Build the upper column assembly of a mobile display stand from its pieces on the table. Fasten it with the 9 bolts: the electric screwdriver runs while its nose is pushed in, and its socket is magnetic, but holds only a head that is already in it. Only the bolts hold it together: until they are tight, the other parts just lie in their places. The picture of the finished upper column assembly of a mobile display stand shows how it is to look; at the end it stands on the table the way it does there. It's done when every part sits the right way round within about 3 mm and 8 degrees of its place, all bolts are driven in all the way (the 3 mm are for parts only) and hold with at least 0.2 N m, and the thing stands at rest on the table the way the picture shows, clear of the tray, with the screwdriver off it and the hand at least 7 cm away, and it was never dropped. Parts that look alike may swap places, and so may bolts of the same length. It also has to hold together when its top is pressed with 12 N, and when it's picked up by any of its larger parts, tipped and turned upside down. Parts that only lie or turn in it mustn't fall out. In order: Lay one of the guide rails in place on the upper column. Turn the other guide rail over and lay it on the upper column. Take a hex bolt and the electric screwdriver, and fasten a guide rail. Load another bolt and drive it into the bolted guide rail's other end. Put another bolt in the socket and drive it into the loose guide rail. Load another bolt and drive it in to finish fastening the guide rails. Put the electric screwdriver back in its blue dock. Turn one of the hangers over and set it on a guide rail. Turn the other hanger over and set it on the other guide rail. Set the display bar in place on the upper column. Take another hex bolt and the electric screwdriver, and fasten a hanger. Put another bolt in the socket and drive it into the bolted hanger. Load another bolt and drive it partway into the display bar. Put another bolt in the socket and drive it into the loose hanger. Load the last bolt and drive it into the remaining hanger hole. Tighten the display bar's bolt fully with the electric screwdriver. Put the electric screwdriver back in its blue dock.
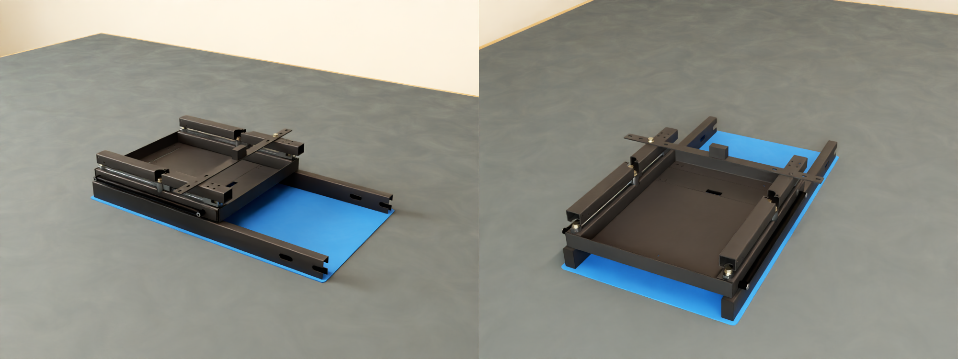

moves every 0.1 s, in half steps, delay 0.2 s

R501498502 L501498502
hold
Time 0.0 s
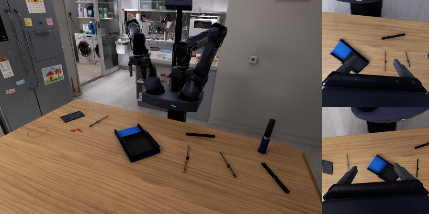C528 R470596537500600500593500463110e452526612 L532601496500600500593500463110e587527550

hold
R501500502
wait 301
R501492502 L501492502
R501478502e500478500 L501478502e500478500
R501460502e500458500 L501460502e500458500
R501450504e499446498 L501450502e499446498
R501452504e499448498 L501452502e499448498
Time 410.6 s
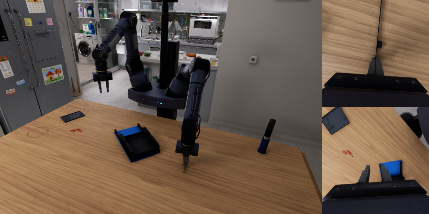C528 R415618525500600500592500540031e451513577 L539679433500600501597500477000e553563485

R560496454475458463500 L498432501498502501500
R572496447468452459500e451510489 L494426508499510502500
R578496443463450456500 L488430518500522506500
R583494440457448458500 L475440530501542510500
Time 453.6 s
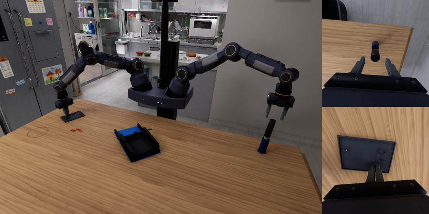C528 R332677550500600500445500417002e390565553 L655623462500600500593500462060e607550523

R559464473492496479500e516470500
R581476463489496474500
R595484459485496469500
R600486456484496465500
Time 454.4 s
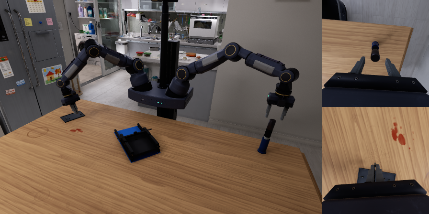C528 R361666536533593486449504414002e395554555 L655623462500600500593500462060e607550523

R601486459484496465500
R601486459484496465500
R601484459483496467500
R597484461483496467500
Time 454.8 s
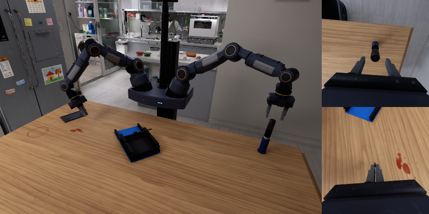C528 R380664528552582479454506412002e395554555 L655623462500600500593500462060e607550523

R596482457482498466500
R593484455480498466500
R592482456481498468500e496522487
R594480457481498468500
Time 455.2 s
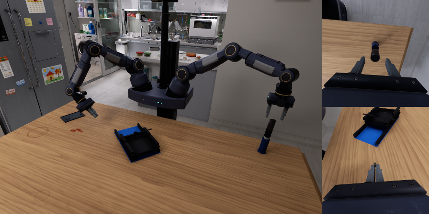C528 R400661519571565471458506410002e394556554 L655623462500600500593500462060e607550523

R594480457483498467500
R595480459483498467500
R593480462481498468500
R589480463481498468500
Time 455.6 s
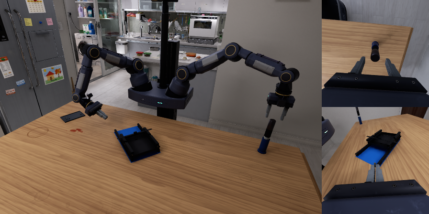C528 R422657508585539465461503408002e393562551 L655623462500600500593500462060e607550523

R583482462483498469500
R564486470487498477500
R544490479491500484500
R522494490495500491500
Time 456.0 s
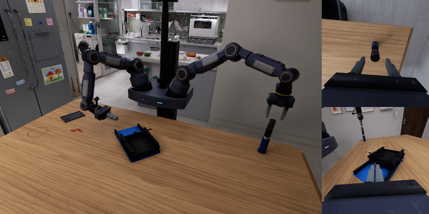C528 R441653500592516463463500407002e393571547 L655623462500600500593500462060e607550523

Re506504492
hold
hold
hold
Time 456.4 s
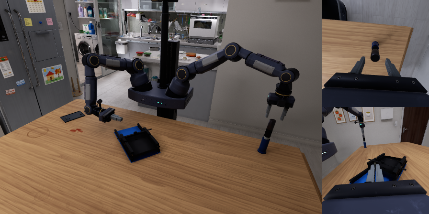C528 R445652498592509463463500407002e393573546 L655623462500600500593500462060e607550523

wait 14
L499502502
L499508502
L497518505
L498528507
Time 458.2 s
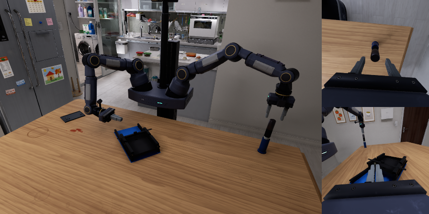C528 R445652498592510463463500407002e393573545 L655624462500600500593500462060e607550523

L497538505
L497546503
L499550502
L499550504
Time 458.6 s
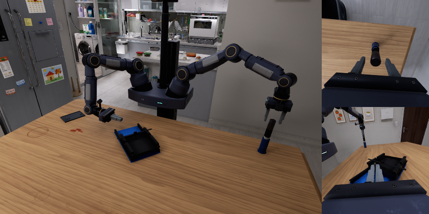C528 R445652498592509463463500407002e393573545 L655631463500600500593500462060e608551523

L499548504
L501542502
L501530502
L499522502
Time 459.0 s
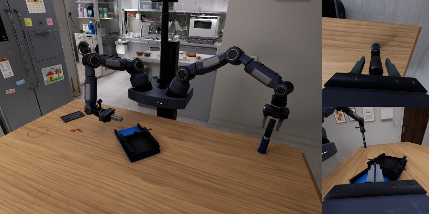C528 R445652498592509463463500407002e393573545 L655642463500600500593500462060e610556521

L498510501
hold
hold
L499498502499500498460
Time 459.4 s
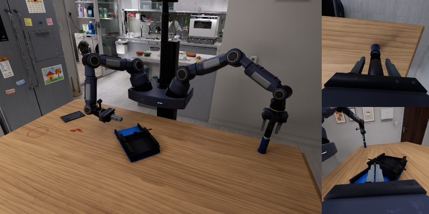C528 R445652498592509463463500407002e393573545 L655646463500600500593500462060e610557521

L499498502499500498460
L499496502500500500460
hold
L499498502500500500460
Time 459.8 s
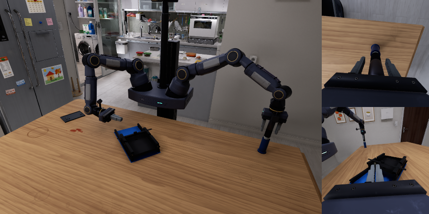C528 R445652498592509463463500407002e393573545 L655645463500600500593500462056e610557521

L499498502500500500460
L499498502500500500490
L499498502500500500490
L499498502500500500490
hold
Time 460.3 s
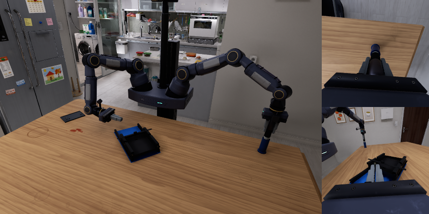C528 R445652498592509463463500407002e393573545 L655645463500600500593500462032e610557521

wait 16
L499490502
L499480502
L499456502
L496432501
L498418501
L498416501
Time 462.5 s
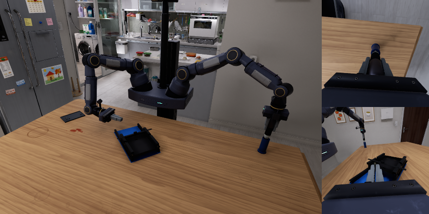C528 R445652498592509463463500407002e393573545 L655638463500600501593500462032e609554521

L496418501
L488426503
L469438507e484462519
L445456511
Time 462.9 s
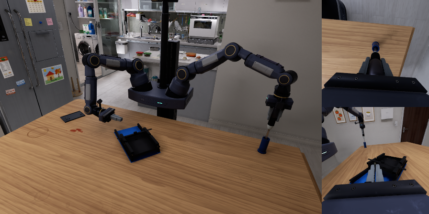C528 R445652498592509463463500407002e393573545 L654624462500600500593500462032e606550523

L421474516
L407486517
L397490518
L393490519
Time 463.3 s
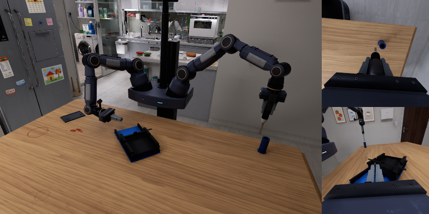C528 R445652498592509463463500407002e393573545 L642617464500600500593500462032e601539528

L394488521
L398488522
L394488521
L395488519
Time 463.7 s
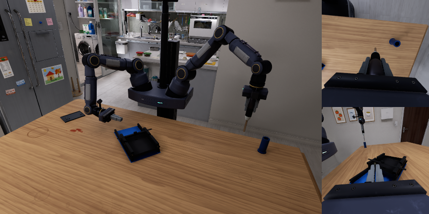C528 R445652498592509463463500407002e393573545 L617615469500600500593500462032e589526536

L395490519
L395492519
L398494520
L398496520
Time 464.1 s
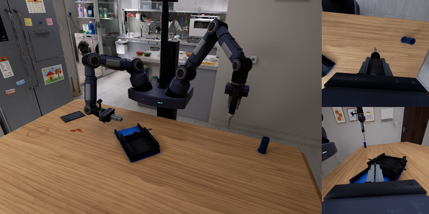C528 R445652498592509463463500407002e393573545 L596614472501600500593500462032e582520542

L396494523
L400492520
L397492518
R501498502 L395492517
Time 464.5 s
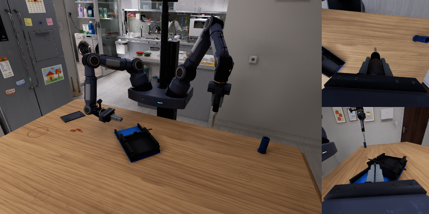C528 R445652498592509463463500407002e393573545 L577613476501600500593500462032e579518545

L393492517
L395492517
L393492519
L398494520e505510472
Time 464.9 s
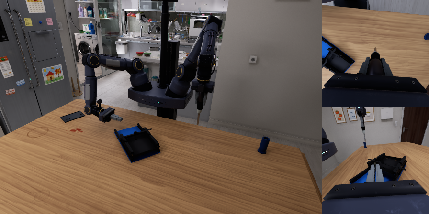C528 R445652498592509463463500407002e393572545 L555612479501600500593500462032e577517546

L398496520
L397496518
L397494518
L399492518
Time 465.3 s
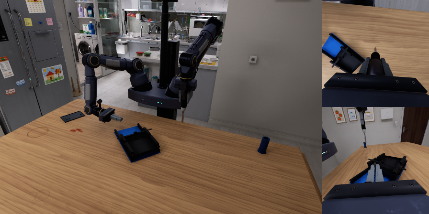C528 R445652498592509463463500407002e393572545 L531612483501600501593500462032e577519537

L401492517
L399492518
L395492519
L398492520e451524435
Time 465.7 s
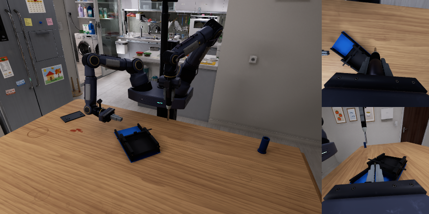C528 R445652498592509463463500407002e393572545 L510611486501600501593500462032e572522525

L398492520
L396492523
L394492521
L395492519
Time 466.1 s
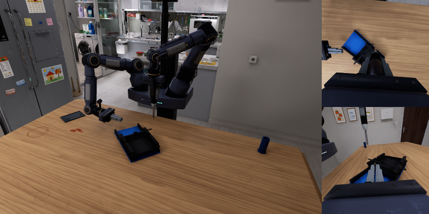C528 R445652498592509463463500407002e393572545 L491610490501600501593500462032e564526516

L397492516
L401490517e415528472
L405492518
L411498516
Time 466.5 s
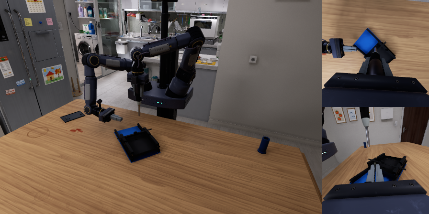C528 R445652498592509463463500407002e393572545 L467608494501600501593500462032e542532506

L423506515
L441514512
L461514509
L477510506
